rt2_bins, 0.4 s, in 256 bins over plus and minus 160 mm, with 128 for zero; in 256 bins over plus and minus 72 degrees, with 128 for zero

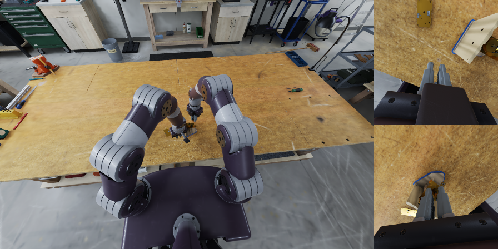R 508 -110 137, -4 -2 -100, -67 -74 4, 13. L 398 10 114, 15 5 -99, 30 -95 0, 12. Base. Camera 13 -7 846, 54 -5 -84, -10 -99 0

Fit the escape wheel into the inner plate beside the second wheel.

0 128 129 119 128 129 130 255 128 128 128 128 128 128 221 128 128 128
